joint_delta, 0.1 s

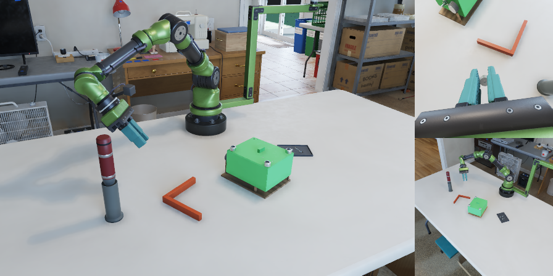R joints 49 43 -24 76 7 115 1, 296 -343 144, 32 54 -78, 87 -50 1, 17. Camera 1163 -548 581, -81 39 -44, 43 90 1

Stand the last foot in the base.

R468477508565538524492483
